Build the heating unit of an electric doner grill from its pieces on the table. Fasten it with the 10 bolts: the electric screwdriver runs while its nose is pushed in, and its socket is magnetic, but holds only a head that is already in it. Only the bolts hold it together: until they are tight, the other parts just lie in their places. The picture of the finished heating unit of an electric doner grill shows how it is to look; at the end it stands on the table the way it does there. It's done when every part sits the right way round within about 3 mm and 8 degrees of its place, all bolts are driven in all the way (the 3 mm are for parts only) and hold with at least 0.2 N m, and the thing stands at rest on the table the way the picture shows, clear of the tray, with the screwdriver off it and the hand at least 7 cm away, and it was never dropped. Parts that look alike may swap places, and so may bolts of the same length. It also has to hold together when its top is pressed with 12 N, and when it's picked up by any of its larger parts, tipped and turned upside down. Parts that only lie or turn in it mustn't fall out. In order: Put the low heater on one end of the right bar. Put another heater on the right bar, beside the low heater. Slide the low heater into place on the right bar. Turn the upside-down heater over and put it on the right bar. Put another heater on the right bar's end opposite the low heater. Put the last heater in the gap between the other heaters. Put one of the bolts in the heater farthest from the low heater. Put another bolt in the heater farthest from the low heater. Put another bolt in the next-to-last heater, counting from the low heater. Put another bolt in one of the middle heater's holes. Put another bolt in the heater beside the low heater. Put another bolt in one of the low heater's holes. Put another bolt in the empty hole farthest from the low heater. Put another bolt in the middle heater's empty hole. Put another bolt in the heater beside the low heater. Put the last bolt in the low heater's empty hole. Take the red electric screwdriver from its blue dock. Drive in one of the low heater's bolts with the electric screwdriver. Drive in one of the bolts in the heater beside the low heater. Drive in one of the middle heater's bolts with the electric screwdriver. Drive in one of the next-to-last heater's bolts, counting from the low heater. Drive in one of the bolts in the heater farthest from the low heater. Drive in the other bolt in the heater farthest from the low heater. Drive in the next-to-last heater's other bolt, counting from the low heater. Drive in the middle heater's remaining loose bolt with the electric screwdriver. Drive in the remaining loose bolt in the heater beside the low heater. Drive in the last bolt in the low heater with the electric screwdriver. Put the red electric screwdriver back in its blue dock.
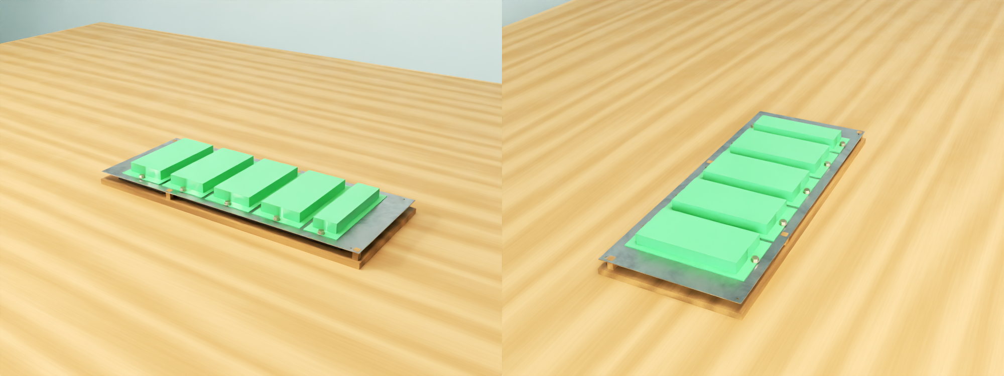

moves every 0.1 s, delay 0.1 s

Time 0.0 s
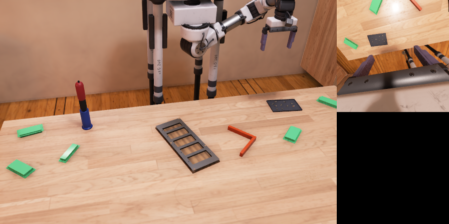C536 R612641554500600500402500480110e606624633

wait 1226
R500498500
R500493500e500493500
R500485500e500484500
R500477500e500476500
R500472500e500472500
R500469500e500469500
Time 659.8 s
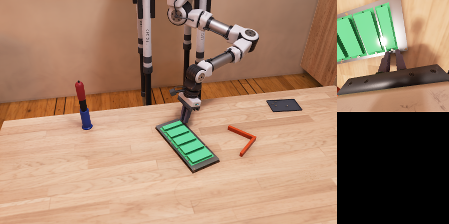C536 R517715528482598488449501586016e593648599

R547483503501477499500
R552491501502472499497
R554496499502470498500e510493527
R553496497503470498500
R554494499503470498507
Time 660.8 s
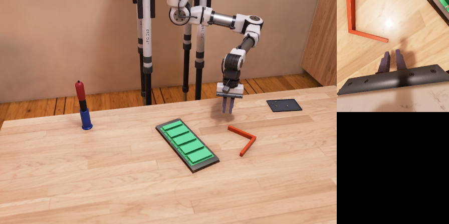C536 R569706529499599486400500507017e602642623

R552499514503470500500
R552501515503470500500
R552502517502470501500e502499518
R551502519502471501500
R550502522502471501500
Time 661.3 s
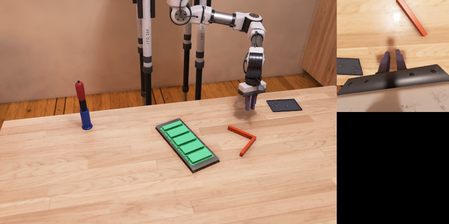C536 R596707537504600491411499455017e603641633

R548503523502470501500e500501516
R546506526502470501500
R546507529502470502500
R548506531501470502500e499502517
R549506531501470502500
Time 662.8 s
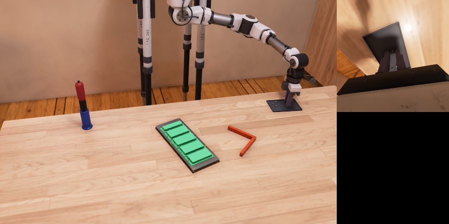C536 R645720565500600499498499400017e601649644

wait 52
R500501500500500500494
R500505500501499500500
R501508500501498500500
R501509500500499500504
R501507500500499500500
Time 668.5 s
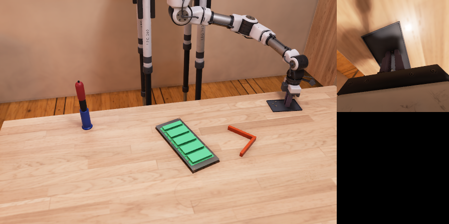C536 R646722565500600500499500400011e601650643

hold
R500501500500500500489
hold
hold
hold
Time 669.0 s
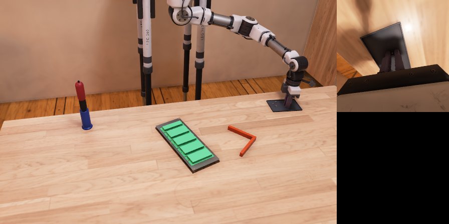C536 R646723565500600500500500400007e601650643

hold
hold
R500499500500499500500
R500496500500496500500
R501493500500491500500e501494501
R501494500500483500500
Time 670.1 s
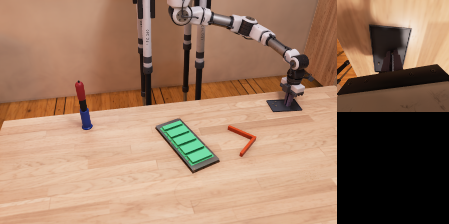C536 R646721565500600500548500412006e601650643

R501500498500473500500
R500500499500473500500
R500500499500475500500e500501499
R500501499500478500500
R501504499500485500500
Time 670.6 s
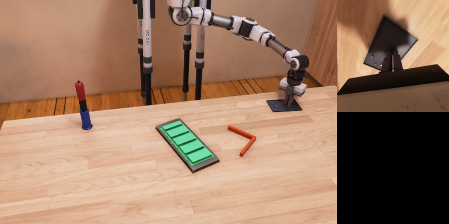C536 R646721565500600500581500442006e601651642

R500508500500493500500
R500507500
R500503500500500500515
R500501500500500500507
hold
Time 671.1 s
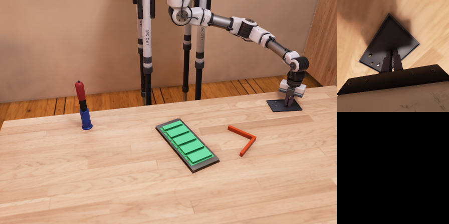C536 R646723565500600500585500447013e600653641

hold
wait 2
R500500500500500500504
R500494500498500501500
R500488500495500503500
R500490500488500508500
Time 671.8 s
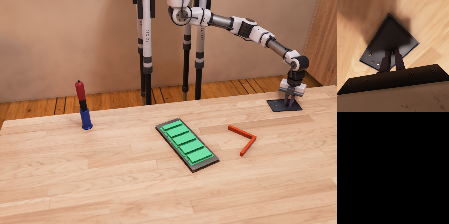C536 R646721565499600497585500447017e600653643

R500496499481500512500
R500500499477500515500e491521519
R500499499475500515500
R499498500475500515500
R499498500475500516500
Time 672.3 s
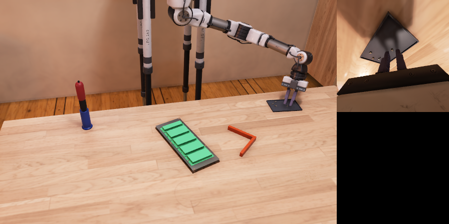C536 R646720564475588460585500447017e596663651

R500498501475500516500
R501497501475500515500
R500497501476500514500
R499497500479500513500
R500500501485500510500
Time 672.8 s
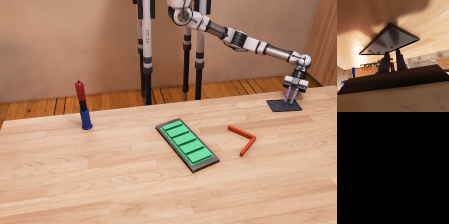C536 R646718565456556429585500447017e592673647

R501501501491500506500
hold
R500501500499500501500
hold
hold
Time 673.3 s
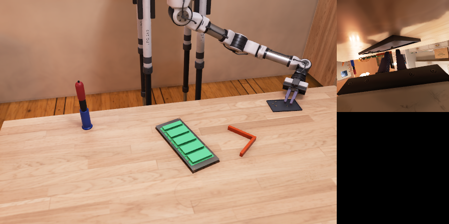C536 R646719565453547425585500447017e592674644

hold
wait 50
R500501499500500500494
R500504499
R499507498
R499508499e500498497
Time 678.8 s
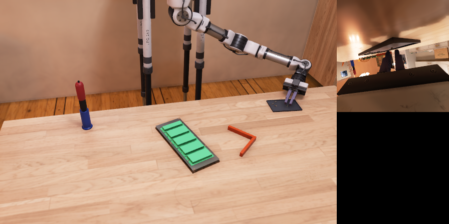C536 R646720565453547425585500447011e592674643

R500506499
hold
hold
R499502500500500500489
hold
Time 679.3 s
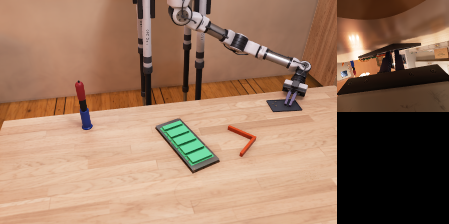C536 R646721564453547425585500447011e592673643

hold
hold
hold
hold
hold
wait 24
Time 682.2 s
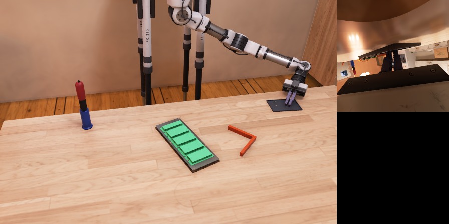C536 R646721565453547425585500447006e592673643

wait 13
R500501500
R499493499
R497483498
R487474493500502500500
R475472487500505500500
R463479478500508500500
R456488472500510500500e495508503
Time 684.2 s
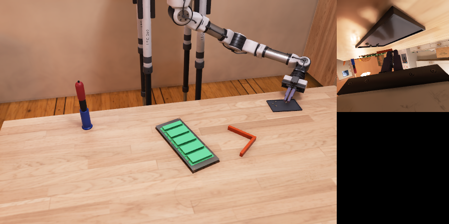C536 R639711561451548427583500444006e590675649

R452495469500510501500
R452495469499510501500
R452495471499510500500e496508493
R451494473500510500500
R450493472500510500500
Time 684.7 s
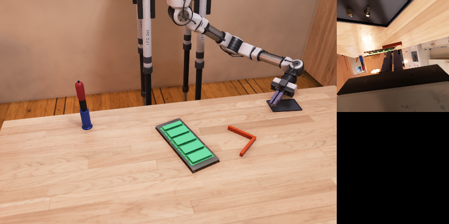C536 R615708546439547437572500430006e588680647

R449492470500510500500e499504486
R450495469501510499500
R452497470503509497500
R452500470504508495500
R452500470504507494500e504495480
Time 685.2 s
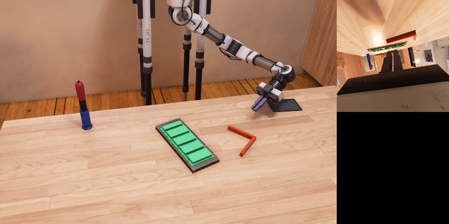C536 R590706530430551450559500419006e588681638

R453501470505506492500
R454501471506505490500
R455502472507504488500
R455502473508503487500e508480469
R455502473509503485500
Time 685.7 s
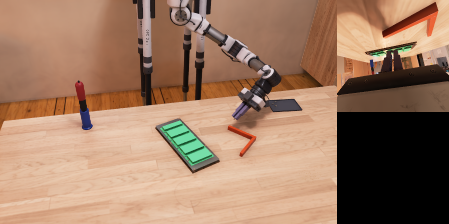C536 R566706516436567462551500414006e591675625

R455501472510502483500
R455502470511501481500
R456502469511501479500e494463437
R457502469512501478500
R458501469512500477500
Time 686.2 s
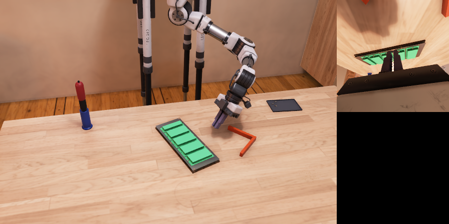C536 R543707501461590479548501412006e589658596

R457501470512500477500
R457500472512500477500e451466430
R457501473512500478500
R458502472512500478500
R462508475510500480500
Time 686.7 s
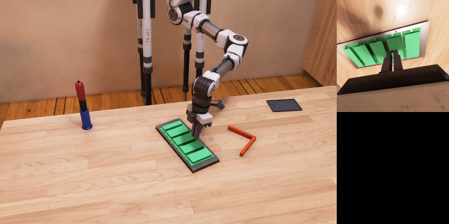C536 R522708486498600501549501413006e562643561

R469513479508500483500
R481518487505500490500
R491519495502500495500e474505491
R498515499
hold
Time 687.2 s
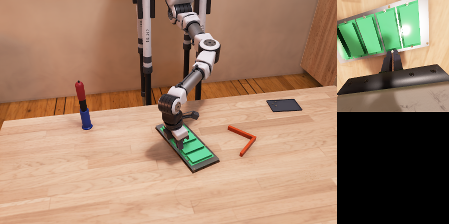C536 R511715479519597511549500413006e540643551

hold
hold
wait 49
R500501500
R501504500
R501506500
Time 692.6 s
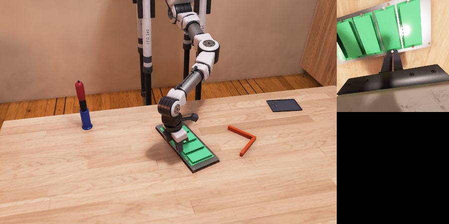C536 R511716479519598511549500413006e540644551

R501507500
R500506500
R500504499
R500502499
R499501498
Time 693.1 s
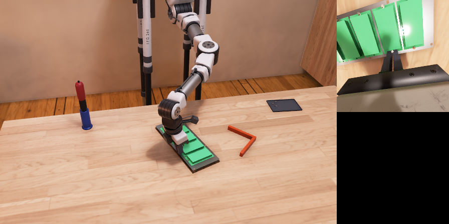C536 R511719478519598511549500413006e540645551

hold
R500501498
R502501499
R502500500
R501500501
